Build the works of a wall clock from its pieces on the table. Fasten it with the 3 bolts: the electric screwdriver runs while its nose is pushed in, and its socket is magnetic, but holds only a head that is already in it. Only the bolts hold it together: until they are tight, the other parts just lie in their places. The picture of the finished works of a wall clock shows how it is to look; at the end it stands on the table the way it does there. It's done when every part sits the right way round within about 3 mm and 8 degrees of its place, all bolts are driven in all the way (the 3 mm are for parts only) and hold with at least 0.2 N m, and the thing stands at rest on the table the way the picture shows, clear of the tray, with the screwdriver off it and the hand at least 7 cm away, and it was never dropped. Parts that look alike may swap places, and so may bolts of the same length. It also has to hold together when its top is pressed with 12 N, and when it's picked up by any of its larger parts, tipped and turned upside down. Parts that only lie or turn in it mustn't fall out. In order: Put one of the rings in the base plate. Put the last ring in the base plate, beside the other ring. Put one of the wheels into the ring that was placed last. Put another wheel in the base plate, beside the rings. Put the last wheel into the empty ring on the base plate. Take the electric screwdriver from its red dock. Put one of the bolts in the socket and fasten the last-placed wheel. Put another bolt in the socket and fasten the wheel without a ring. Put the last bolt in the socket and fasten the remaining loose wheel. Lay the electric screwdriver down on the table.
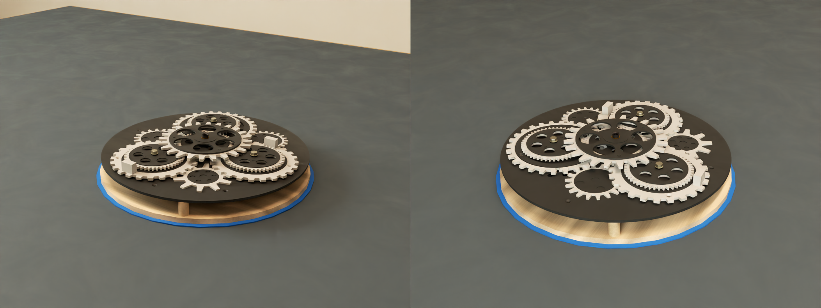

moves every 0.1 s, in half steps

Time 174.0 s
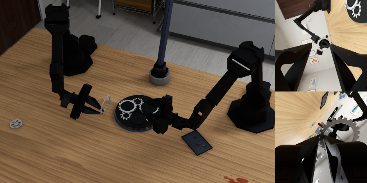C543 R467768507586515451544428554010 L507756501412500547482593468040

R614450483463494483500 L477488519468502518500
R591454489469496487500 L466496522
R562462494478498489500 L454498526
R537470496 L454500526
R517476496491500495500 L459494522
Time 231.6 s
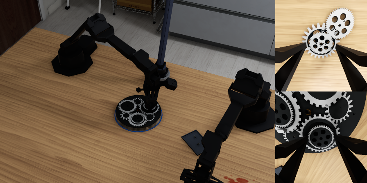C543 R517800549505600503491497600057 L558805433493600507590509458065

R509492495 L502512499
R510490500 L502508499
R508490504500500497500 L500502497
R504490502 L498492494495498504500
R499490498500500500500 L495476494494498505483
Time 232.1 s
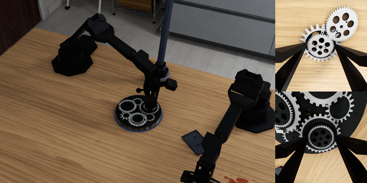C543 R517801549505600503491497600057 L558807434493600507591509459065

R496490495 L494472492492498506500
R497490493497500500500
R505474496496500495500 L495476494495500504500
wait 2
L495476494495500504515
hold
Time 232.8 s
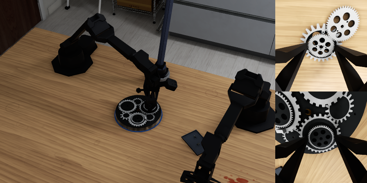C543 R517801549505600504491497600057 L558807433493600506591509459061

L495476494495500504497
hold
hold
hold
hold
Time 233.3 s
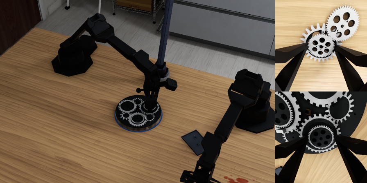C543 R517801549505600504491497600057 L558807433492600506591509459058

hold
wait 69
R505474496496500495514 L497470493495500504490
R505474496496500495508 L495454491492500506500
L494434489
L494412489491502507500
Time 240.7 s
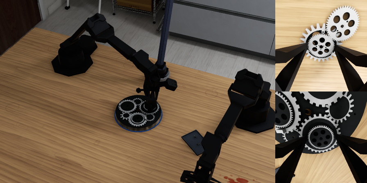C543 R517801549505600504491497600065 L558807434493600507591509459057

L494394489
L494390487
L494402487
L496420488
L496432488
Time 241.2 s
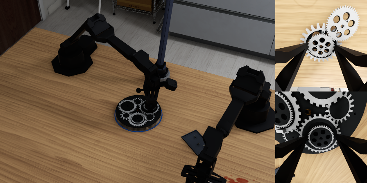C543 R517801549505600504491497600065 L558799434492599507590510458057

hold
hold
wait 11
R506470495 L493444491
R508456494494500492500 L486448498492502509500
R509440493493500491500 L473450511496506514500
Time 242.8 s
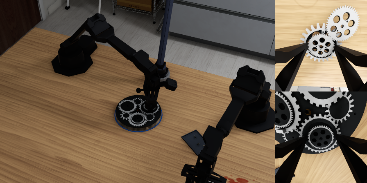C543 R517801549505600504491497600065 L558799434492599507590510458057

R508424491 L450446530500512523500
R507408492 L426440549504518530500
R502392496497498487500 L406430568508522539500
R496386501505498481500 L392422583509524547500
R486394511519496469500 L388416594510526551500
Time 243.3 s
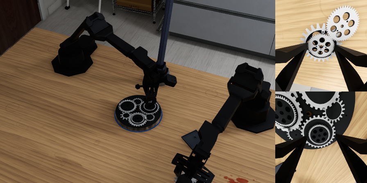C543 R516794550507599508490493599065 L544795446475595519580532450057

R479406519530498458500 L391412597510526551500
R473414524540500445500 L392408596510524554500
R472414525542504434500 L396404594510522554500
R472404517538510426500 L400398595511520555500
R477392506532516421500 L405392599509520557500
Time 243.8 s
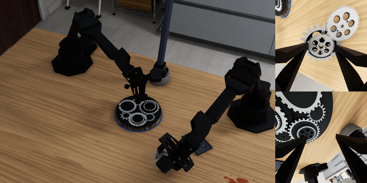C543 R511785555541584536483468593065 L524786465451580536557560444057

R477384490525522419500 L411388600511518558500
R473382476518528417500 L415382599510516561500
R466388461511536417500 L419380600511514562500
R459398446505544419500 L420378602511512565500
R448408432499552424500 L419378603512510570500
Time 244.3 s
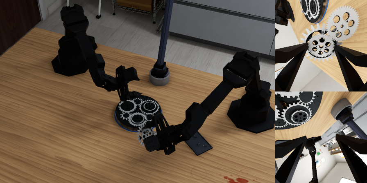C543 R506773551579549536482463591065 L510774482433556549529580447057

R436418420495558430500 L417378605513504574500
R420424413490566436500 L417376602515496580500
R405432410486570444500 L422376595516484582500
R392442410484574454500 L433384576517474576500
R386450412484576461500 L447396558515466567500
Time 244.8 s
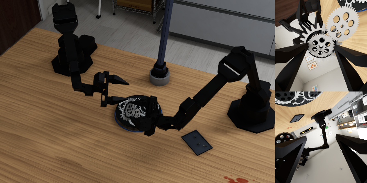C543 R489766534599511492511469594065 L493759502413509549486590458057

R385460420486574470500 L463412537513466551500
R397470429487566477500 L479426522509472537500
R430486438492552486500 L492436512503482523500
R468496444495536491500
R507496454498522494500
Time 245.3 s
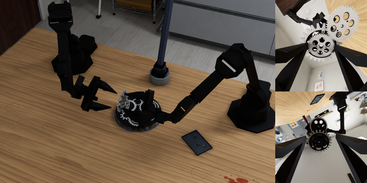C543 R475766521590499456542470586065 L488755505407492536477589461057

R529496466
R536492474
R529488482
hold
hold
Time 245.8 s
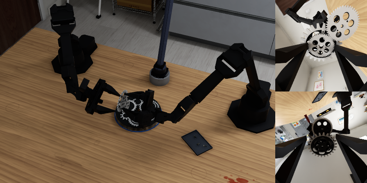C543 R480767517588499453544468584065 L488754505407492535478589461057

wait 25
R503486495
R507486492
R511484491496502498500
R521484488496504498500
R529482485
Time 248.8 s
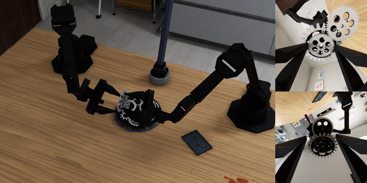C543 R481767517588498453544468584065 L488754505407492535478589461057

R535482483496504501500
R533482484497504500500
R529482485
R523480487
R514478489
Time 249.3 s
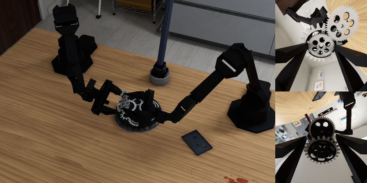C543 R486766515587499451546468583065 L488754505407492535478589461057

R508478491496500498500
hold
R503480495496500498483
R502482496
hold
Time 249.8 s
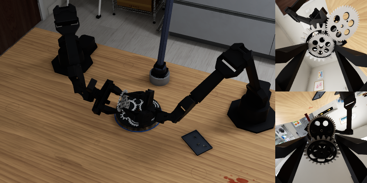C543 R487765514587499451546468583058 L488754505407492535478589461057

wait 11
L505452503
hold
hold
hold
hold
hold
hold
hold
L505454503496500508514
L504460502
L503466500498500507500
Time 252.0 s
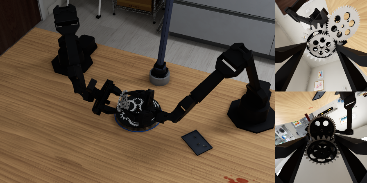C543 R487766514587499451546468583057 L488754505407492535477589461066

L502468499
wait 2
R502478499 L502466499
R494464505492500496500 L507458497496500508500
R489450512490498497500 L516450495495500509500
R486448524490494497500 L531450491
R493444539492486499500 L546452484
R519440556496472501500 L564452477493498511500
